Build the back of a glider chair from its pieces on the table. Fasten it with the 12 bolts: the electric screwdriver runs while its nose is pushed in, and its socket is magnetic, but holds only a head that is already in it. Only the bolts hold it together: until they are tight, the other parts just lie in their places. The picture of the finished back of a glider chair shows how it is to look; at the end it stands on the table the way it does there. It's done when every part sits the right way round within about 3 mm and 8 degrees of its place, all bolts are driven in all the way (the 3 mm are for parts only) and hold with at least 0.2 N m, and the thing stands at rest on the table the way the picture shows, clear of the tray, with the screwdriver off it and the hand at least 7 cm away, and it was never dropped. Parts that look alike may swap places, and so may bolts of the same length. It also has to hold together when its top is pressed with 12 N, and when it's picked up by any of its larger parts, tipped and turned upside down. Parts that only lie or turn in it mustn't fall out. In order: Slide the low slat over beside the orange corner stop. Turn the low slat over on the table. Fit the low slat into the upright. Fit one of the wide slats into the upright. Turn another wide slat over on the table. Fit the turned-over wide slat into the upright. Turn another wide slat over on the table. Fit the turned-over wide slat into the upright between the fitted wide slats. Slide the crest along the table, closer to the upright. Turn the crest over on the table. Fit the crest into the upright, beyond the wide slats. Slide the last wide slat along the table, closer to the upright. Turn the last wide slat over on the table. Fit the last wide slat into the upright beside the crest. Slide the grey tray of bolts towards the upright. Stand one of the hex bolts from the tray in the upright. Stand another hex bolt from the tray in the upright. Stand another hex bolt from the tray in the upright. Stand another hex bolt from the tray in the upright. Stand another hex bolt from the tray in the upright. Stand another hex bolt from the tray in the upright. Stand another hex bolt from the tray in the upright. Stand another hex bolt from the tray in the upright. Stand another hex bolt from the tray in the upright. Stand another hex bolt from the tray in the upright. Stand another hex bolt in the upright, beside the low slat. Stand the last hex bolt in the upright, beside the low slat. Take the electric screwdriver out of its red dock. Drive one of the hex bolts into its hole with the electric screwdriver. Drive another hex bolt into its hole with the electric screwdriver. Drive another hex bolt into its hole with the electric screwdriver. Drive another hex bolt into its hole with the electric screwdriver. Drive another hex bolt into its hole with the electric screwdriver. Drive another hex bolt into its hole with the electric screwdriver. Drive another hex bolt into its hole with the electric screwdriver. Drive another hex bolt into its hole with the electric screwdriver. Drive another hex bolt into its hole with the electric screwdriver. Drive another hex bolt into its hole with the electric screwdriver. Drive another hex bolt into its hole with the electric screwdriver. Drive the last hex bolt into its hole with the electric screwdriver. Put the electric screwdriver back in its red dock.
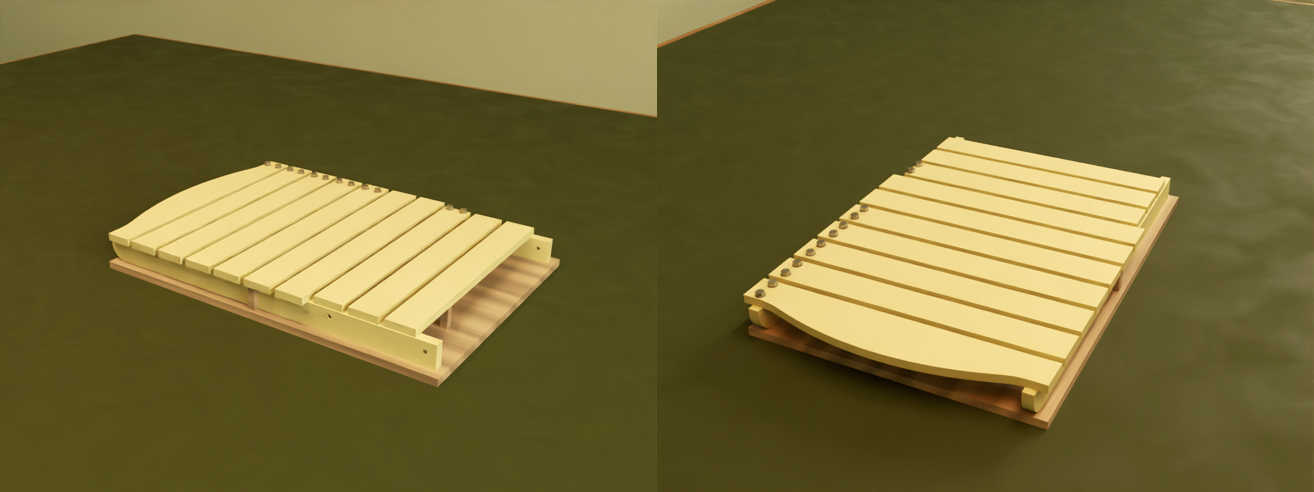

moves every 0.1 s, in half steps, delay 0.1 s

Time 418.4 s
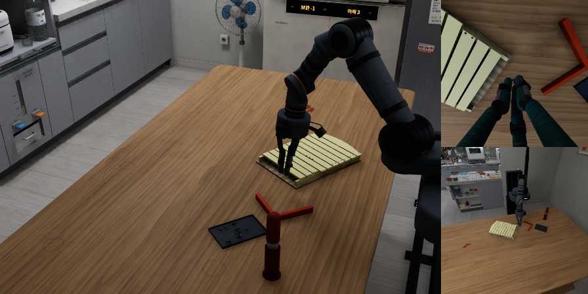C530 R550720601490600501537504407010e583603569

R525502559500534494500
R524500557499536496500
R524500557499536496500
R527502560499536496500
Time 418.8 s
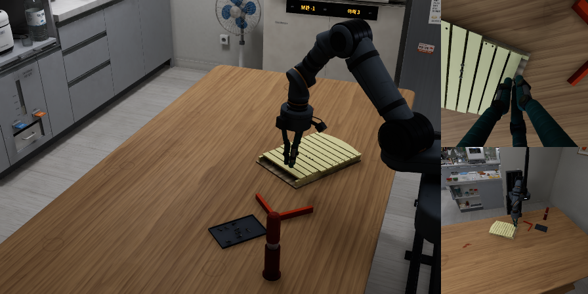C530 R555720614495600502511502401010e584605576

R527502560499536496500
R527502560499536496500
R528502559499536496500
R525504559497536497500
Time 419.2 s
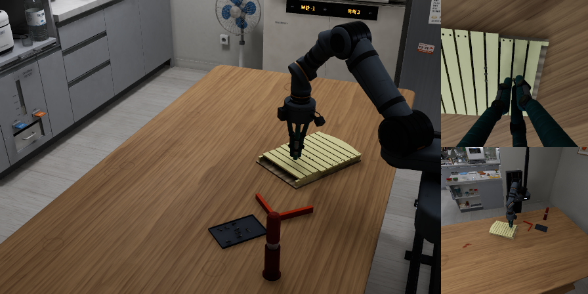C530 R561720627499600501484501401010e586609585

R522508556499534499500
R520512547499528499500
R516510532499520499500
R509506519499512499500
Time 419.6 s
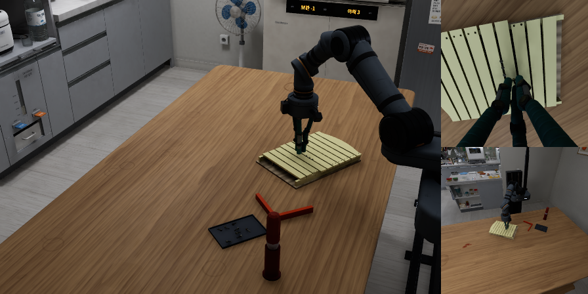C530 R566722638500600499461499408010e589615594

R504502507
hold
R500500500
hold
hold
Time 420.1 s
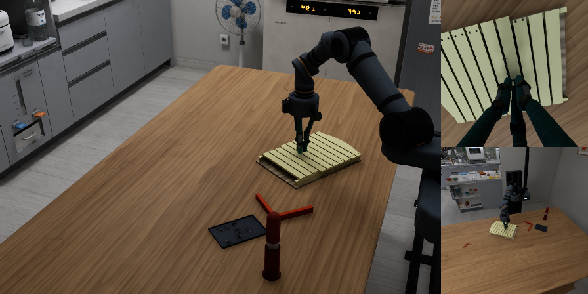C530 R567723639501600498458499409010e589617597

hold
hold
hold
hold
R500500500500502500500
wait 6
R501500501
R503502503
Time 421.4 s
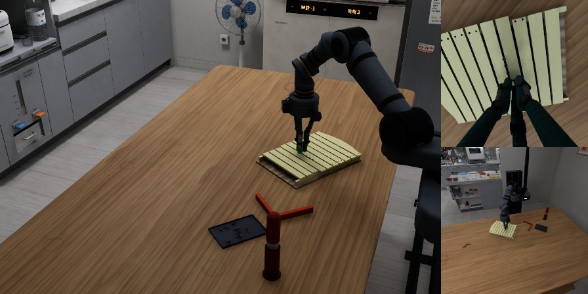C530 R567723639501600498457499410010e589617597

R504504504
R505506506
R505506506
R507506504
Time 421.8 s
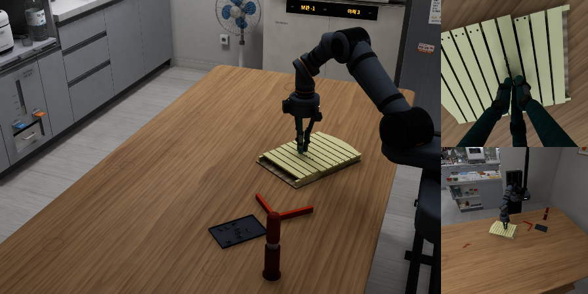C530 R568723640501600498457499410010e590617597

R504508504
R501508501
R499508501
R500506500
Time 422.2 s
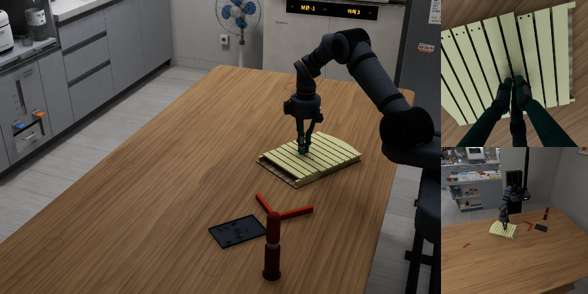C530 R569725641501600498457499410010e590618598

R500506500
hold
R500502500
hold
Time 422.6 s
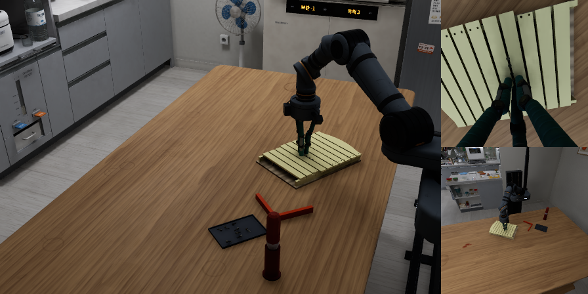C530 R569726641501600498457499410010e590619599

R500500500499500499504
hold
hold
hold
hold
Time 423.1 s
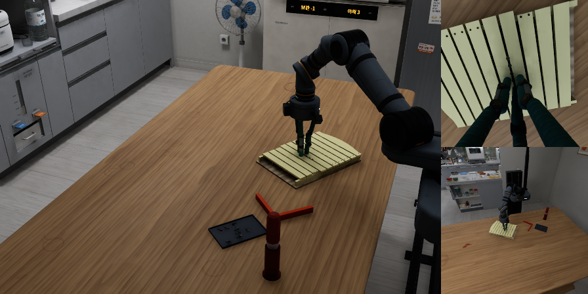C530 R569726641502600498457499410014e590619599

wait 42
R500498500
R501492499
R500484497
R497478494501506501500
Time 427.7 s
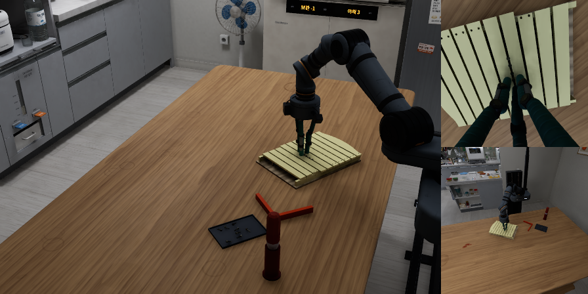C530 R569725641502600498457499410014e590619599

R492478486501514501500
R487482474501522501500
R483488464501528501500
R480494458503534500500
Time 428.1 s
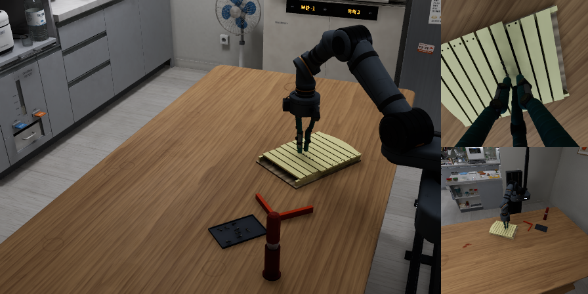C530 R567721637500600499446499416014e590615595

R480496458503538500500e484492454
R479500457503538500500
R479500457503536500500
R479500457503536500500
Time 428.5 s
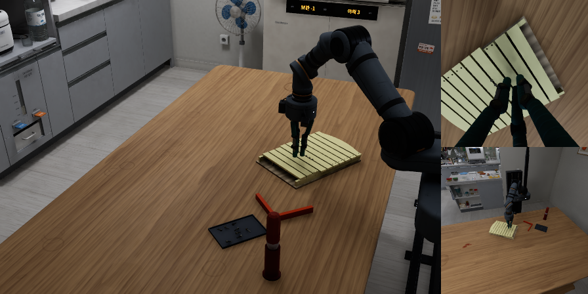C530 R562720627499600501425500434014e587612586

R479498457506538500500
R477498456504538499500
R479498454503536500500
R481500457503536500500
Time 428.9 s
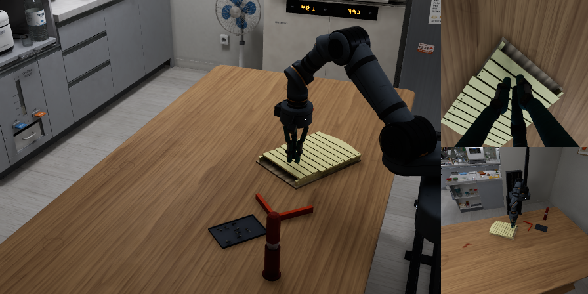C530 R557720618500600504410502457014e584610577

R481500457504538499500
R479500454503538497500
R479500454503538497500
R479498457504536499500
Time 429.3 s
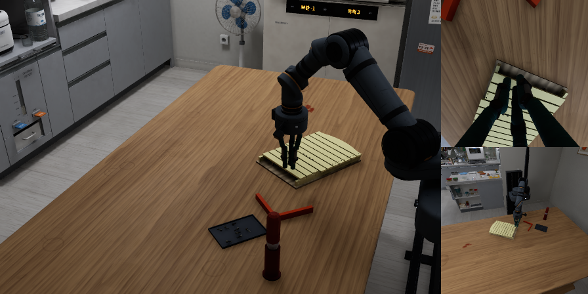C530 R553720608502600507401504484014e580609568

R479498457503538500500
R479498457501538499500
R479500457503538497500
R479500457503536497500
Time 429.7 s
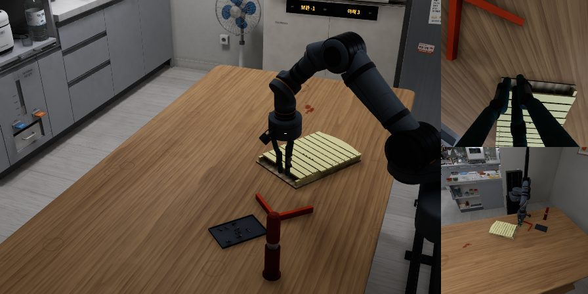C530 R549720599505600508401504512014e577609560

R479500454503536497500
R479500457503538497500
R479500457502538496500
R480500456500536497500
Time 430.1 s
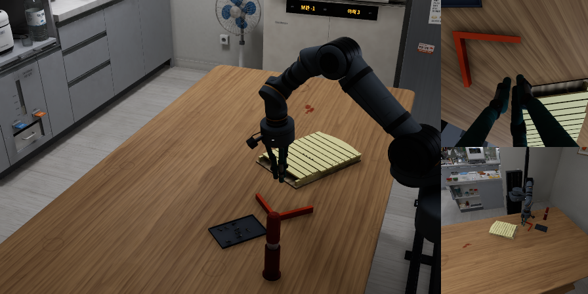C530 R544720589510599508408506540014e573611554

R480500456501536499500
R480500456503538497500
R479500457502538496500
R479500454500536497500
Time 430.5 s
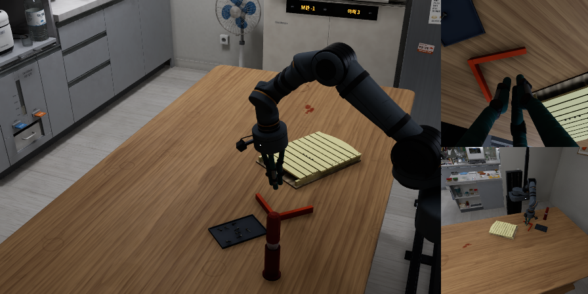C530 R540719580514599506423507564014e569612548

R480500456500536497500
R479498454500538497500
R479498454499538496500
R481500454499536496500
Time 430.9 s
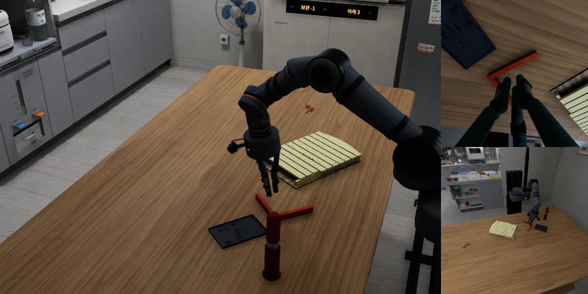C530 R535719570518598502444509583014e566615544

R480500456500536497500
R479500454500538497500
R479500454499538496500
R479502457499536496500
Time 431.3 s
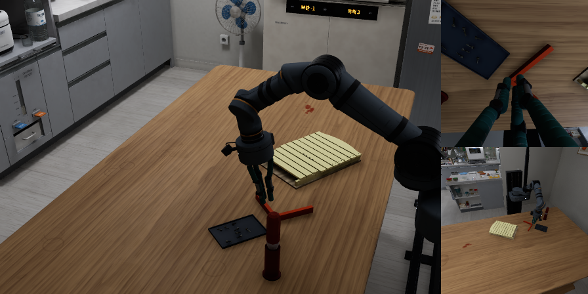C530 R531719560520598496470510595014e562618540

R479502457497536497500
R480502456499538499500
R479506457499538499500
R477514458497536497500
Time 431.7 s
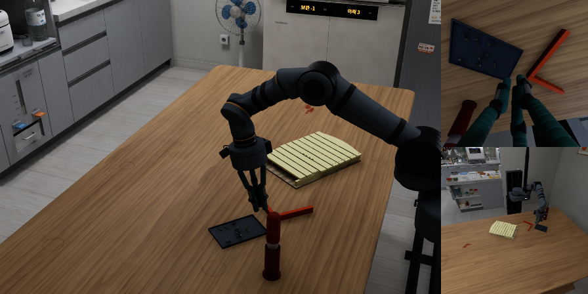C530 R526719550521597490498511599014e559620538

R478524460497534497500
R483528464499530499500
R488524473497522500500
R493516484497514500500
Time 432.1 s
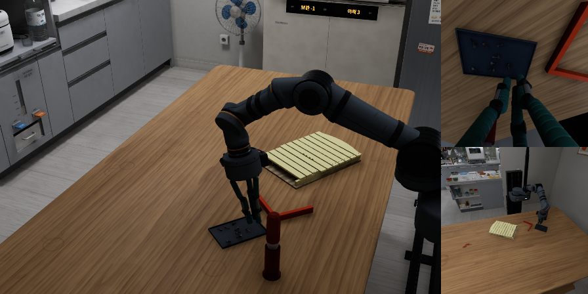C530 R522725542520597483522512597014e556625535

R496508496
R499502499
hold
hold
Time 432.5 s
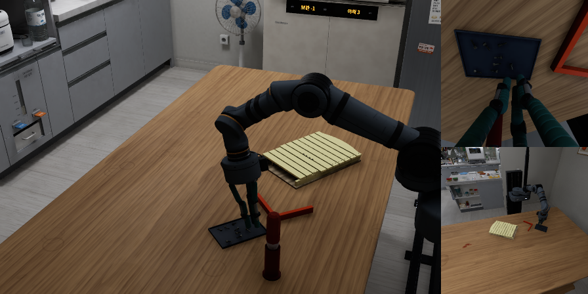C530 R521726541519596482526513596014e556627535

hold
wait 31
R500500500500500500503
R499502501500500500503
R496504504500500500503
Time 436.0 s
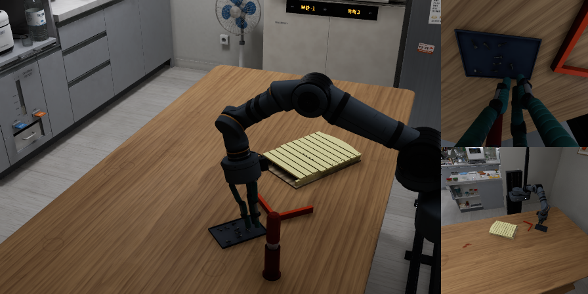C530 R521726541519597482526513596017e556627535

R493510507501500499496
R490514510
R490516510501500501500
R490518510
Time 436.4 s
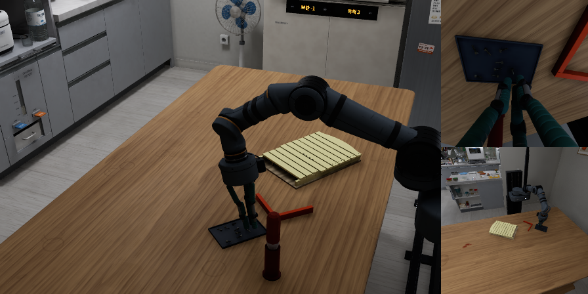C530 R520728543519597482526512596013e554629536

R491516508
R493516507
R497512503
R500508500
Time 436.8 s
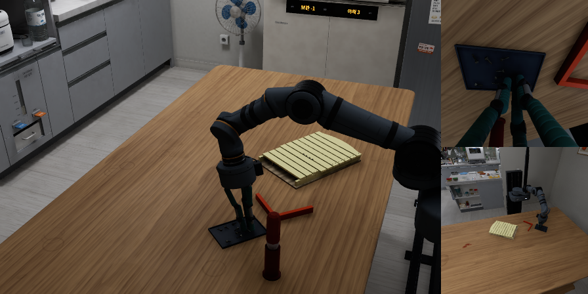C530 R518732544519597483526512596013e553633538

R500506500
R500504500
R500504500
hold
R500504500500500500496
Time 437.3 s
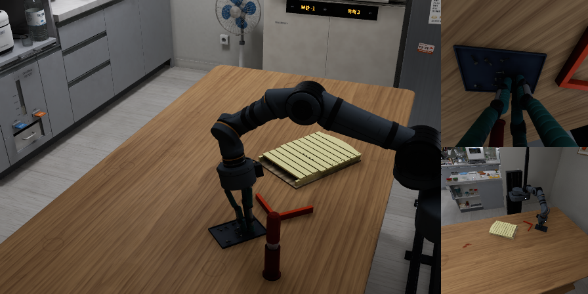C530 R518733544518597483525512596012e553633538

hold
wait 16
R501502499
R501500499
R503496500
